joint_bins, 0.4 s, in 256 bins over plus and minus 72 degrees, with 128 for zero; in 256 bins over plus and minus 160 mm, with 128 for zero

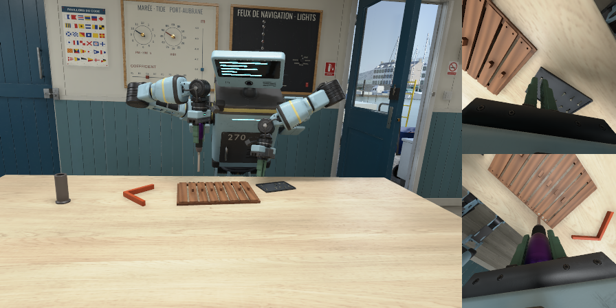R joints 149 57 -95 124 111 -97 8, 407 -247 963, -1 -1 -100, 87 -50 0, 34. L joints 149 15 -119 126 81 -57 146, 408 23 815, 25 -12 -96, -53 81 -24, 8. Torso joints 307. Base. Camera 1620 -242 1194, -97 11 -23, 10 99 4

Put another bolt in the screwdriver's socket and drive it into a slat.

130 128 126 128 129 129 128 0 124 132 126 138 117 102 112 21 128 128 128 128
